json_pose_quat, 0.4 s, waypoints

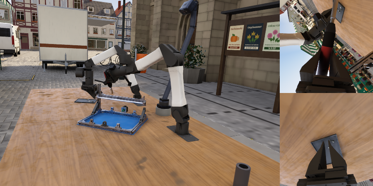R 366 -375 40, -1 0 -100, 53 85 0, 13. L 320 -181 203, 55 -80 -24, 54 56 -63, 31. Camera 655 1112 408, -39 -90 -21, -92 39 5
{"right": {"position": [0.366, -0.375, 0.040], "rotation": [0.003, -0.275, -0.961, 0.000], "gripper": 0.013}, "left": {"position": [0.320, -0.181, 0.203], "rotation": [0.411, 0.103, 0.781, -0.458], "gripper": 0.031}}

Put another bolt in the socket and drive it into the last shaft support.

{"right": {"position": [0.374, -0.372, 0.040], "rotation": [0.002, -0.492, -0.871, 0.000]}, "left": {"gripper": 0.021}}
